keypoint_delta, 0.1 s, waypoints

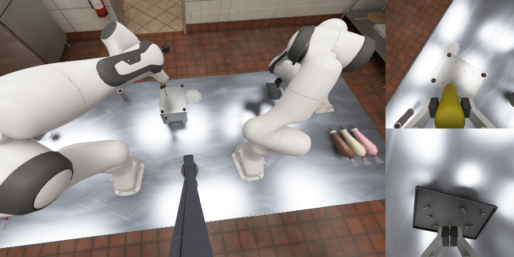R 621 840 687, 0 100 0, 25 0 -97, 2. L -159 543 533, 37 89 27, 59 0 -80, 32. Camera 889, 0 92 39, 100 0 0

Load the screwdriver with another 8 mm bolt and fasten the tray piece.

R491496498496500496490500504 L501500500479500526518500474
